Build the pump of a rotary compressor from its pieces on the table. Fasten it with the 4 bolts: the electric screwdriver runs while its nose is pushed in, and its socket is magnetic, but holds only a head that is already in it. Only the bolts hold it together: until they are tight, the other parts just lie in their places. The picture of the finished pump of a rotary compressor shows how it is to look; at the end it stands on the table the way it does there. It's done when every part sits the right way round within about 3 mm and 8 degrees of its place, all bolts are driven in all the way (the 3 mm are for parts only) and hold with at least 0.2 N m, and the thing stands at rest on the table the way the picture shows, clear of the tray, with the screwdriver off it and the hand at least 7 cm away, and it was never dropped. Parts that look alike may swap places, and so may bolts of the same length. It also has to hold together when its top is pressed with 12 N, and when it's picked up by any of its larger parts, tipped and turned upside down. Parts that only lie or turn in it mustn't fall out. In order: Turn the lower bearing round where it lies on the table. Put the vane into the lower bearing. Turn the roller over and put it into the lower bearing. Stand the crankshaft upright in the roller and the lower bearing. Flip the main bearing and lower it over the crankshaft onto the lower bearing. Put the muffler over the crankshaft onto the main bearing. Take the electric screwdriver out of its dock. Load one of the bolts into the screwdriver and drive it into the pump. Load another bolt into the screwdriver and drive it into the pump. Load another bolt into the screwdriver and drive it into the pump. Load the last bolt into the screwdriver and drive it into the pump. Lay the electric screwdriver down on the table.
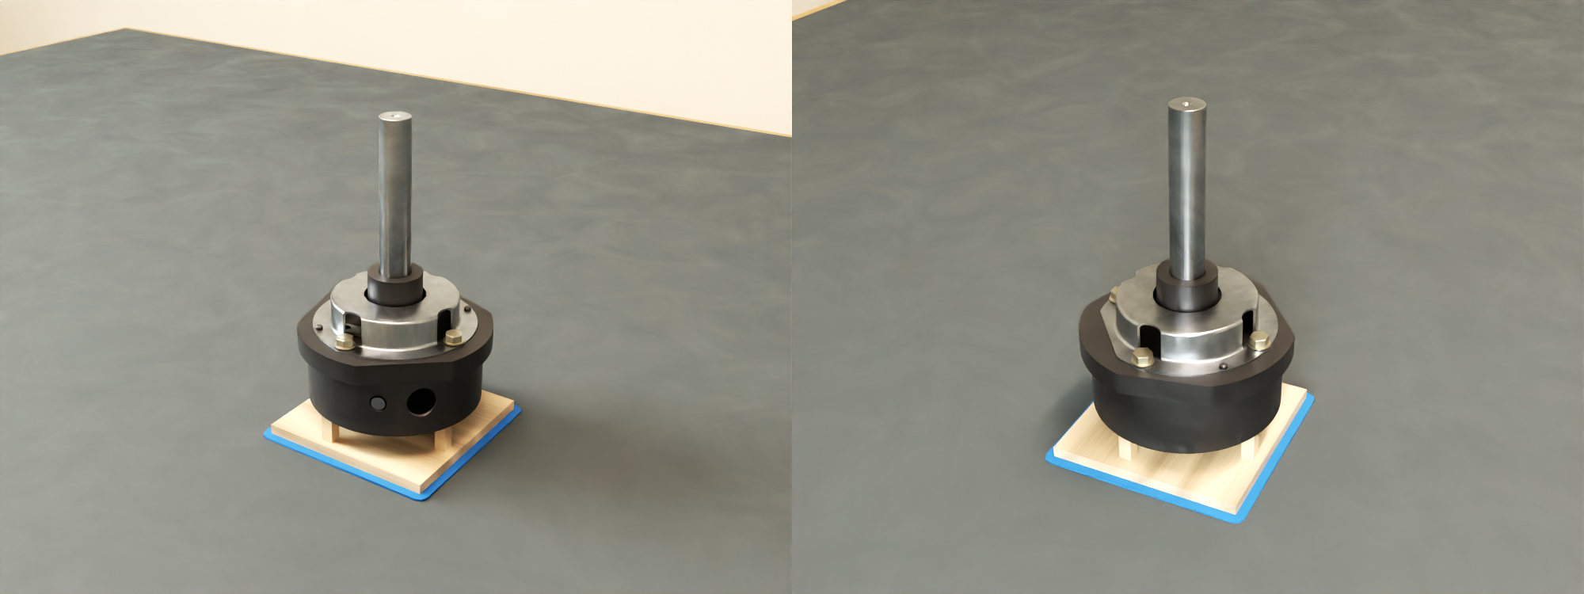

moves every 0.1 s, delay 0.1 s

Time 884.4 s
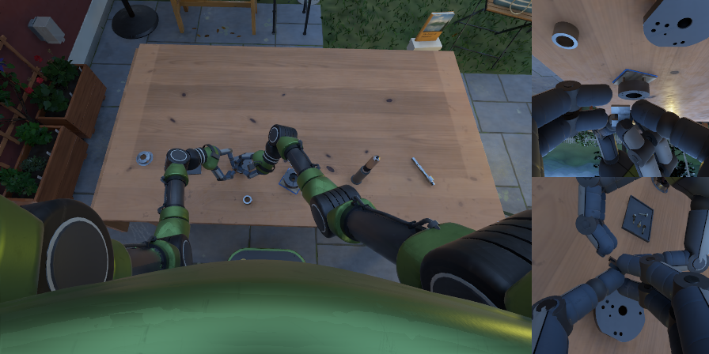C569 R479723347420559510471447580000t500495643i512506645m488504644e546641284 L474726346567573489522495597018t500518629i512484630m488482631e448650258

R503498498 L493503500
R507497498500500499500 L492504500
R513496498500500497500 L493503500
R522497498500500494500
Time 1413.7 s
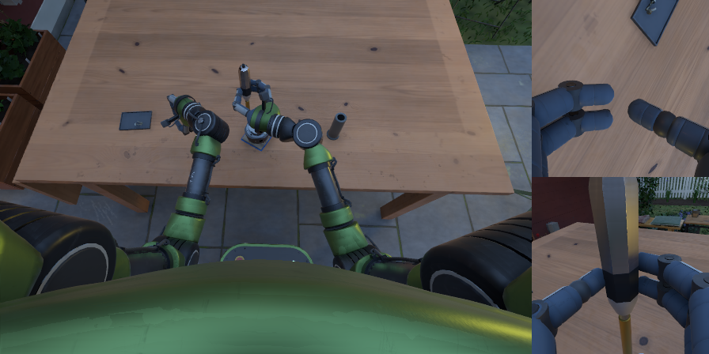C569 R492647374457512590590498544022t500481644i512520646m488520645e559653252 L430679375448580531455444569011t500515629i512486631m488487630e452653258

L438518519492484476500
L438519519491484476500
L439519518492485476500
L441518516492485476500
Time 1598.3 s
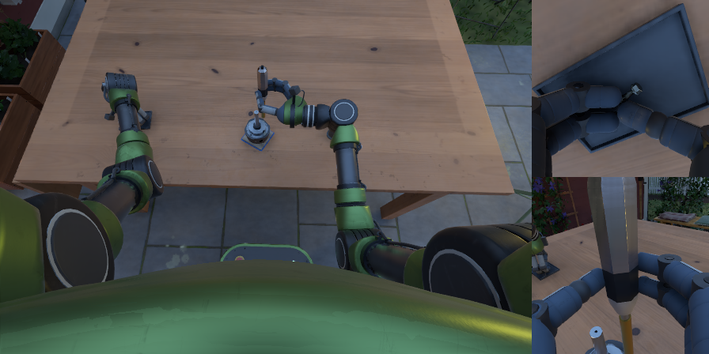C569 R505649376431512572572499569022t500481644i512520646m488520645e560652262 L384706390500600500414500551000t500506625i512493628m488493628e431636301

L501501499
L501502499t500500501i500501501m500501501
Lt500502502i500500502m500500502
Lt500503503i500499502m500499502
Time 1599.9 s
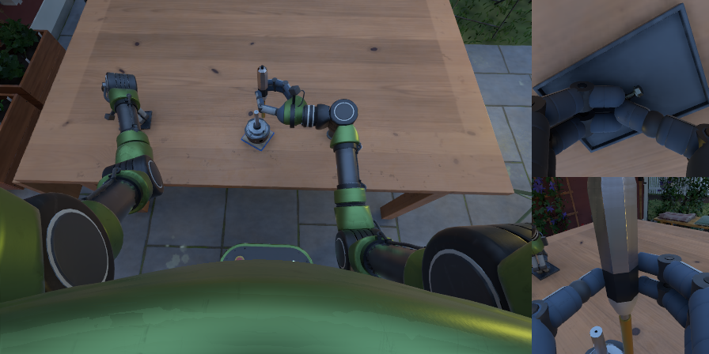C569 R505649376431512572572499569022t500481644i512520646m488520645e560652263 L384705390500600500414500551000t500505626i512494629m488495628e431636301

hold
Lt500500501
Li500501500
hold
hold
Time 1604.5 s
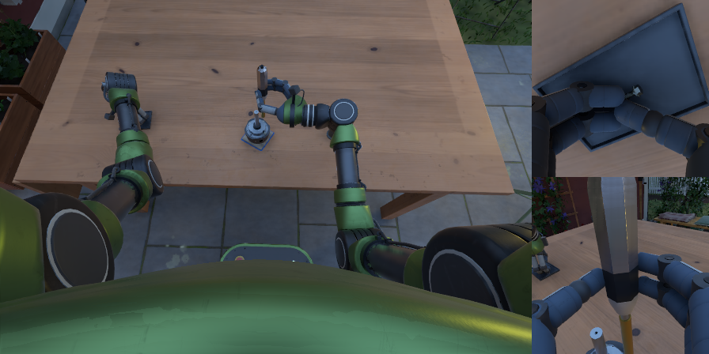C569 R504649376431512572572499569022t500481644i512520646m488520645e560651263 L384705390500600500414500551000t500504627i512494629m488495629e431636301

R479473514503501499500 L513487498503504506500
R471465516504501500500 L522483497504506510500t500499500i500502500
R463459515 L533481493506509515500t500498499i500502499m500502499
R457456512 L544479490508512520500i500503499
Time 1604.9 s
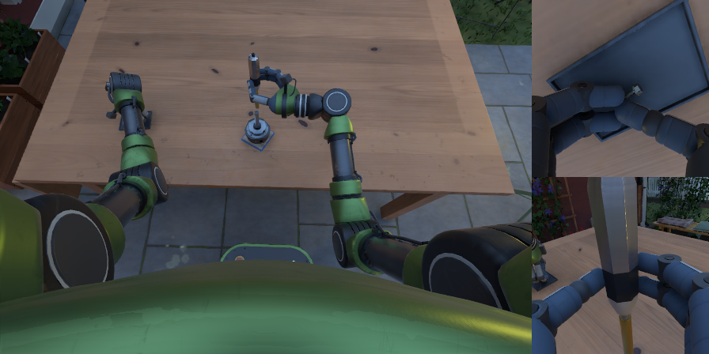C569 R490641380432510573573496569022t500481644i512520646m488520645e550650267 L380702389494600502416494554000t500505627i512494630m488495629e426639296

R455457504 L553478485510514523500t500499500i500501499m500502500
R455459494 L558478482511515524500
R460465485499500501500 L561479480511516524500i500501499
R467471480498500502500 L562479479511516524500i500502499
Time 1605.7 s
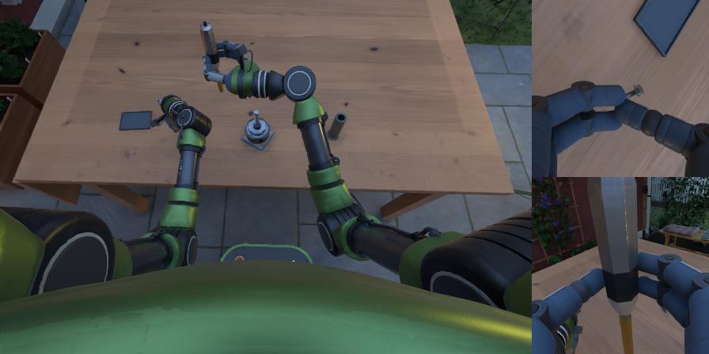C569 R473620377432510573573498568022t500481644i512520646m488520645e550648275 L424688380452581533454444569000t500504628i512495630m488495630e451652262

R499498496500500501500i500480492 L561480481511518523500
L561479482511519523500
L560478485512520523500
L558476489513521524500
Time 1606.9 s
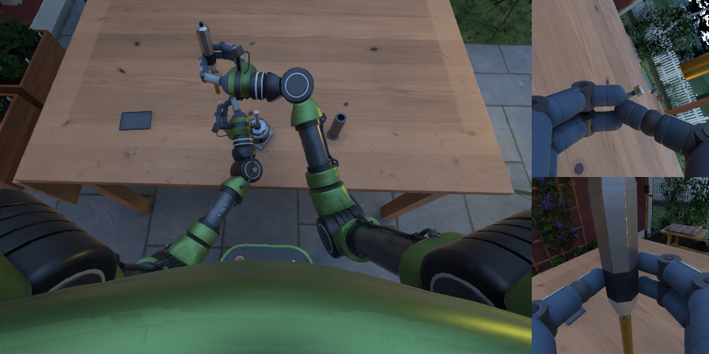C569 R472619376432510572573499569022t500481644i512520646m488520645e550648274 L473665377451518585547422543000t500504628i512495630m488496630e449653248

hold
hold
hold
hold
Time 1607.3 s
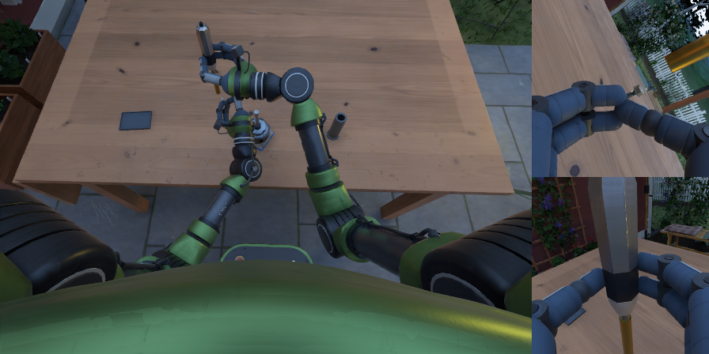C569 R472619376432510572573499569022t500481644i512520646m488520645e550648274 L473665378452516586549423541000t500504628i512495630m488496630e449653248

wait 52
L500498499499498499500
L500498499497496497500
Rt500523490 L501497499494493495500
L501497498491490493500
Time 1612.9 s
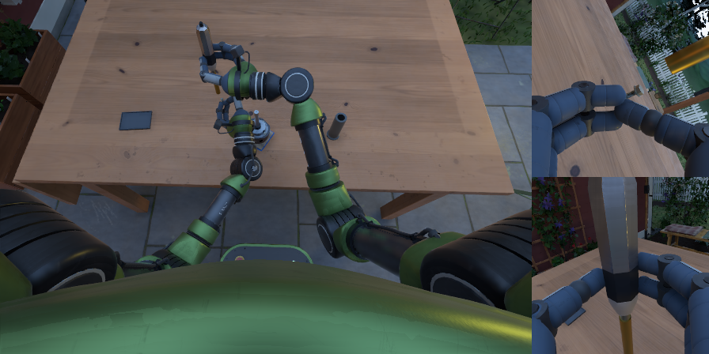C569 R472619376432510572573499569022t500481644i512520646m488520645e550648274 L473664378450519585546423544000t500504628i512495630m488496630e450653249

L501496497488488491500
L501496497486487491500
L502497497485487491500
L502497497486487491500
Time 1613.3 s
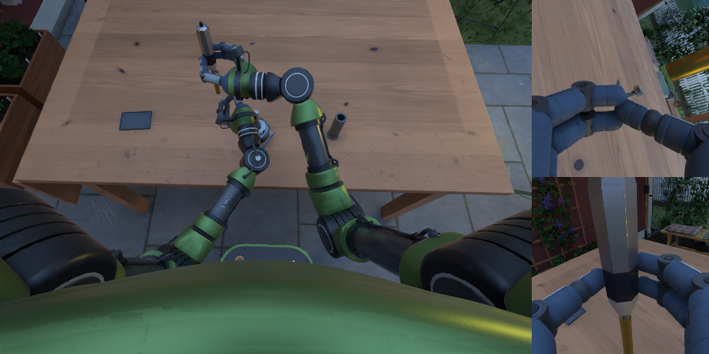C569 R472619376432510572573499569022t500481644i512520646m488520645e550648274 L473664377443532576534426557000t500504628i512495630m488496630e451653252

L502497497488490492500
L502498497491493494500
hold
hold
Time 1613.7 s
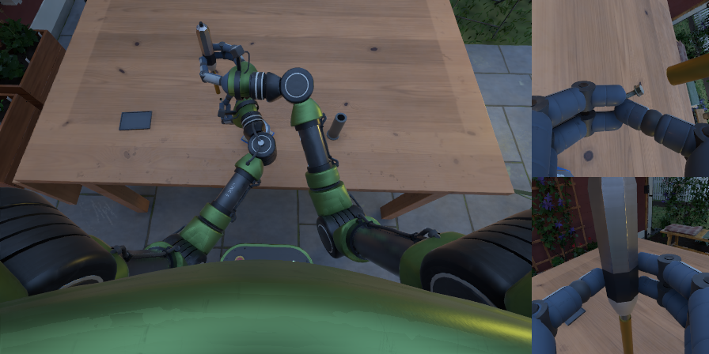C569 R472619376432510572573499569022t500481644i512520646m488520645e550648274 L473664376438549562519433572000t500504628i512495630m488496630e455652258

L501499499499499499500
hold
hold
L500499499
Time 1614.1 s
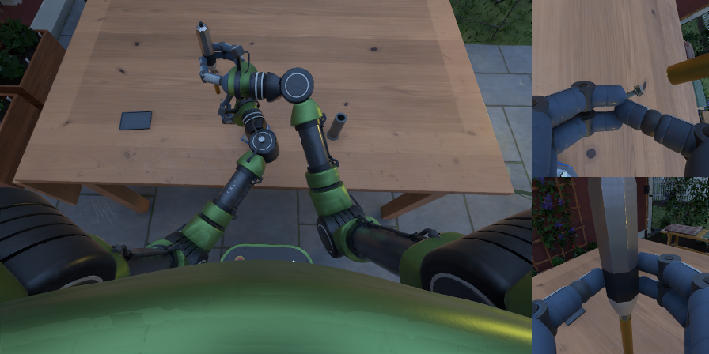C569 R472619376432510572573499569022t500481644i512520646m488520645e550648274 L474664376438551560517434573000t500504628i512495630m488496630e456652258

hold
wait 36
L500498499
L499495500499500500500
L497491502498501500500
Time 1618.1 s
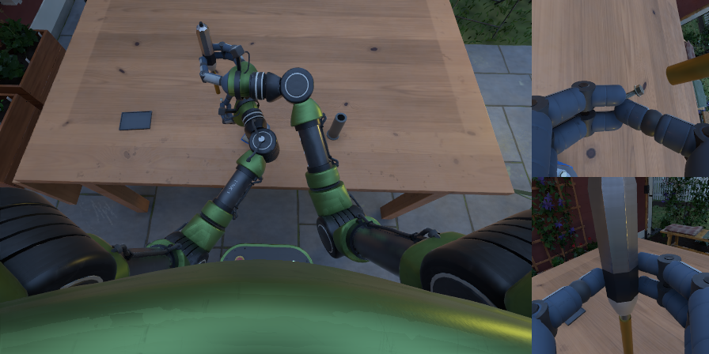C569 R472619376432510572573499569022t500481644i512520646m488520645e550648274 L474663376438551560517434573000t500504628i512495630m488496630e456652258

L496490503
L496490503
L497492501500500500500
L499493500
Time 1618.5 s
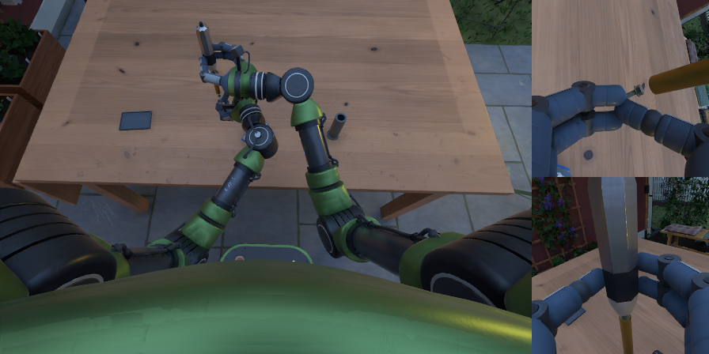C569 R472619376432510572573499569022t500481644i512520646m488520645e550648274 L472660377439552560518436574000t500504628i512495630m488496630e456652259

L500494499
hold
L500496499
L501497499
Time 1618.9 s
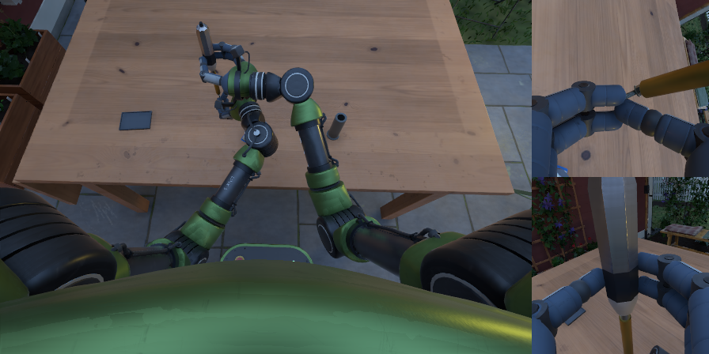C569 R472619376432510572573499569022t500481644i512520646m488520645e550648274 L472659377439552560518436574000t500504628i512495630m488496630e456652259

L501497498
hold
L502498497
hold
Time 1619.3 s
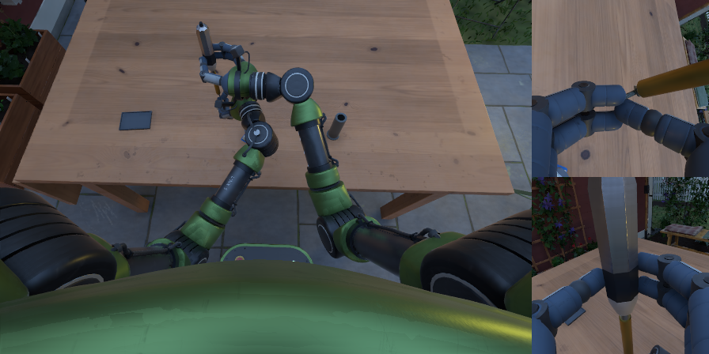C569 R472619376432510572573499569022t500481644i512520646m488520645e550648274 L473659377439552560518436574000t500504628i512495630m488496630e456652259

L502498498502500501500
L501499498504500503500
L500500499506500505500t500498499
Rm500479492 L499500499507500507500
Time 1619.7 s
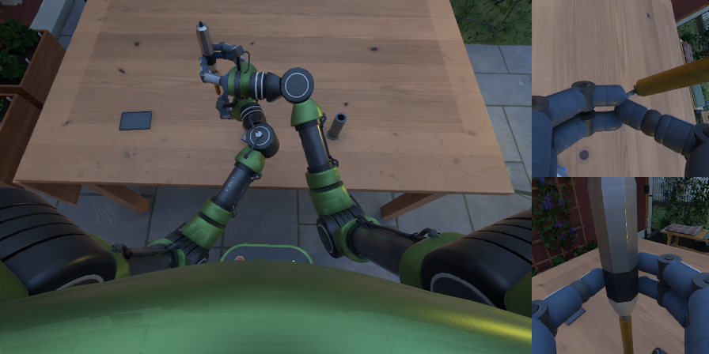C569 R472619376432510572573499569022t500481644i512520646m488520645e550648274 L473658377437548561519433572000t500504628i512495630m488496630e456652259

L499500500508500508500
L499500500509500508500i500502499
L499501500509500508500
L499500501509500508500
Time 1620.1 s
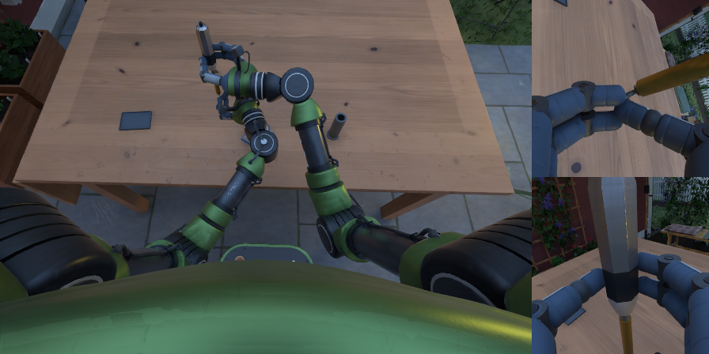C569 R472619376432510572573499569022t500481644i512520646m488520645e550648274 L472658377433536565526429565000t500504628i512495630m488496630e456652258

L498500501509500507500
L498500501508500507500
L498500501507500506500
L499499500506500505500
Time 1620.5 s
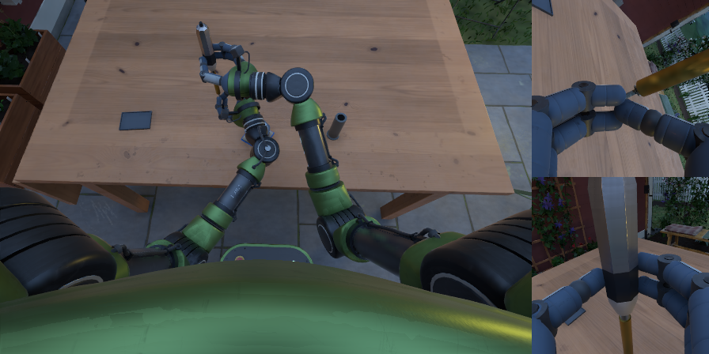C569 R472619376432510572573499569022t500481644i512520646m488520645e550648274 L472658378431524568531425558000t500504628i512495630m488496630e456652258

hold
hold
hold
hold
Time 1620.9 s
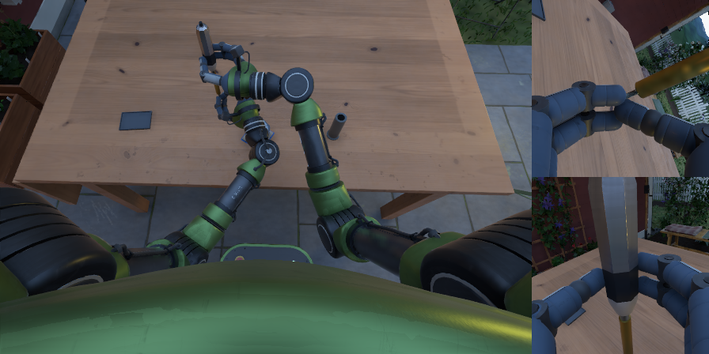C569 R472619376432510572573499569022t500480644i512520646m488520645e550648274 L471658378430520569533424556000t500504628i512495630m488496630e456652258

hold
hold
hold
hold
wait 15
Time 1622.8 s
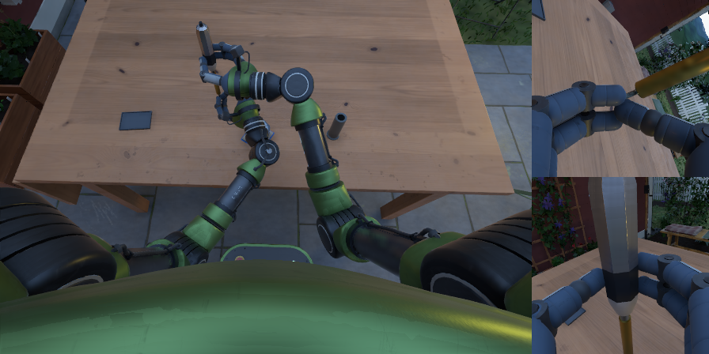C569 R472619376432510572573499569022t500480644i512520646m488520645e550648274 L471658378430520569533424556000t500504628i512495630m488496630e456652259

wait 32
Ri500479491
hold
hold
hold
hold
hold
hold
hold
hold
hold
hold
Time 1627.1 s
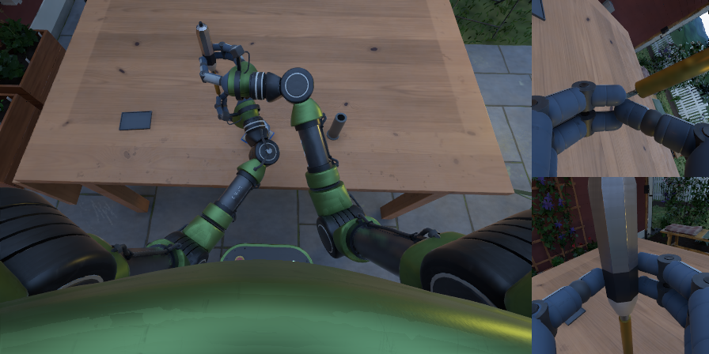C569 R472619376432510572573499569022t500480644i512520646m488520645e550648274 L471658378430520569533424556000t500504628i512495630m488496630e456652259

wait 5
L500500499t500499500i500501499m500501499
Ri500480492 Lt500501501i500500499m500499500
R500498499 L501502499t500508501i500493500m500493500
R500497499 L502503498t500505501i500498500m500498500
R503499497 L505505493t500510501i500492500m500493500
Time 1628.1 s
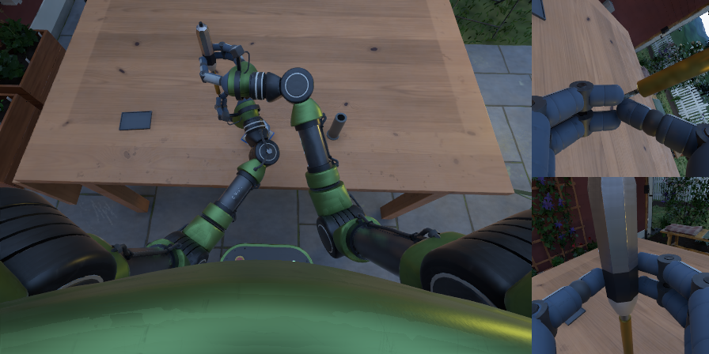C569 R472619376432510572573499569022t500480644i512520646m488520645e550648274 L472659378430520569533424556000t500508629i512492630m488492630e456652259

R507504495500499500500 L508505487t500506501
R515512491500498499500 L508506477500501500500i500496500
R522520488500496499500 L506505468500502500500t500501500
R529530484500496499500 L498503459500503500500
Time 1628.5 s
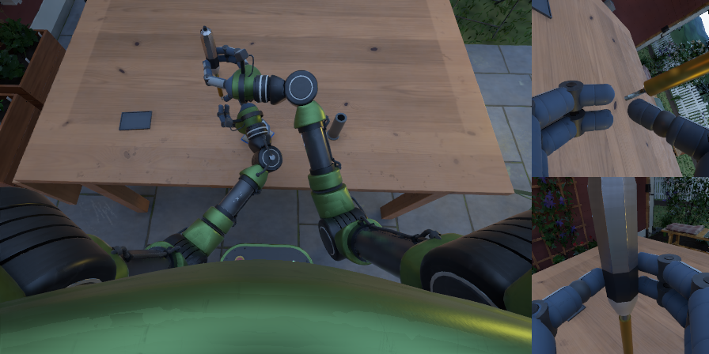C569 R475621374431510571572499570022t500480644i512520646m488520645e551649272 L474661373431520569534424556011t500515630i512487630m488487630e455653257

R534539481500495500500 L488501453500503501500
R536544479500495500500 L477496451500503501500
R535546479500495500500 L468491452500504500500
R530542480 L466487458
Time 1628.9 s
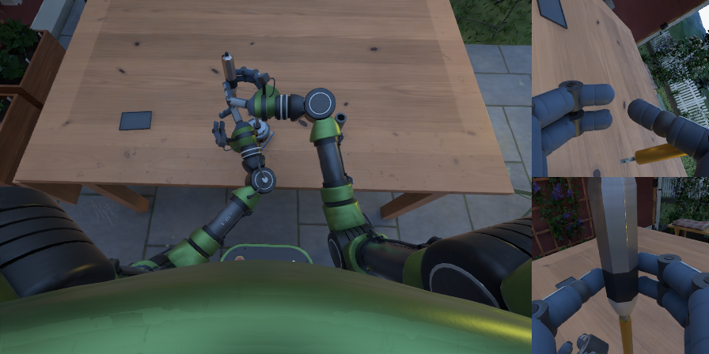C569 R487636367426510567567499574022t500480644i512520646m488520645e557652262 L468660357434520572536425555011t500515630i512487630m488487630e442652241

R523536483500497500500 L468484465501503500500
R516526488 L476485474501502500500
R510518493 L484488482
R505509496 L491492489
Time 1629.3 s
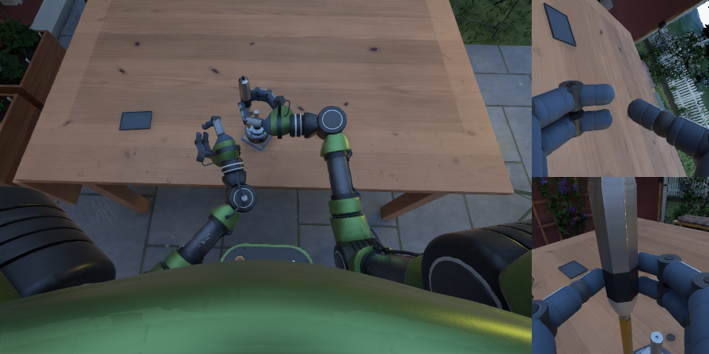C569 R494647363425510565565499576022t500480644i512520646m488520645e559652256 L459656347436520574538424553011t500515630i512487630m488487630e433649230

hold
hold
hold
hold
Rm500479491
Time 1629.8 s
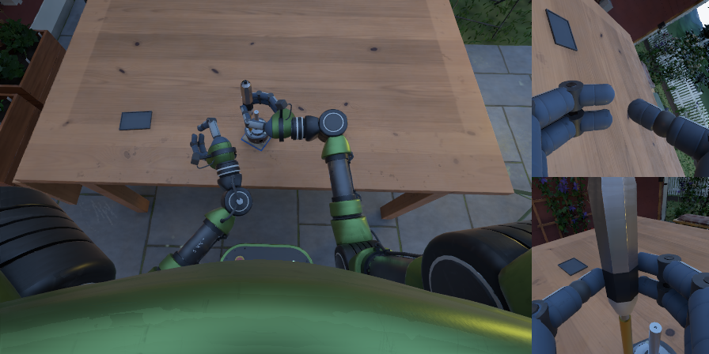C569 R494648363425511565565499576022t500480644i512520646m488520645e559653256 L458655346436520574538424553011t500515630i512487630m488487630e432649229

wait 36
Rm500480492
hold
hold
hold
hold
R500501499
R500503499
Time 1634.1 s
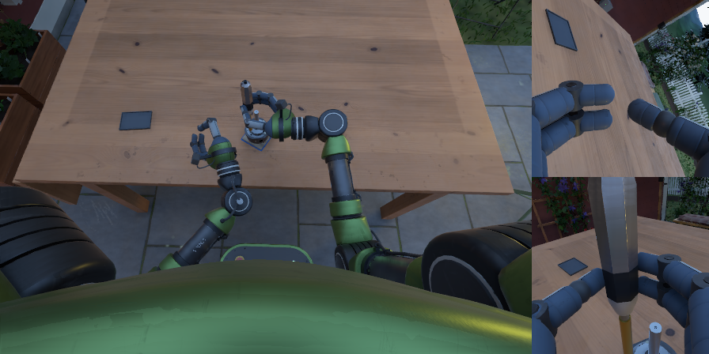C569 R494648363425511565565499576022t500480644i512520646m488520645e559653256 L458655346436520574538424553011t500515630i512487630m488487630e432649229

R500505499
R500505499
R500505499
R500505499
